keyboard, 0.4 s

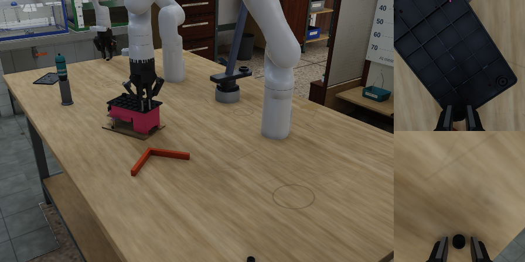R -485 553 1991, 0 100 0, -96 0 28, 28. L -165 460 1101, 0 100 0, 91 0 41, 15. Camera 586, 0 46 89, 100 0 0

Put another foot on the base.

R> f5 L> f2 x15
